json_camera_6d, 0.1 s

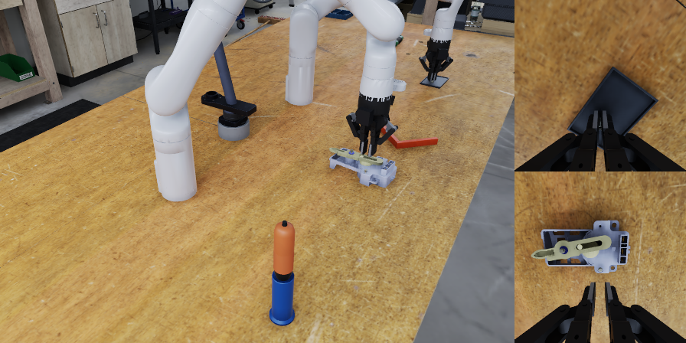R 280 -65 1124, 2 83 55, 78 34 -53, 13. L 683 -375 1736, 1 83 55, 100 0 -2, 3. Camera 692, -1 -83 -56
{"right": {"position": [0.280, -0.065, 1.124], "rotation": [0.627, -0.441, 0.642, 0.779, 0.336, -0.530], "gripper": 0.013}, "left": {"position": [0.683, -0.375, 1.736], "rotation": [0.019, -0.553, 0.833, 1.000, 0.004, -0.021], "gripper": 0.003}}

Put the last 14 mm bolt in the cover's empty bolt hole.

{"right": {"position": [0.283, -0.074, 1.125], "rotation": [0.620, -0.470, 0.629, 0.784, 0.334, -0.523], "gripper": 0.016}, "left": {"position": [0.683, -0.378, 1.733], "rotation": [0.020, -0.554, 0.832, 1.000, 0.004, -0.022], "gripper": 0.000}}
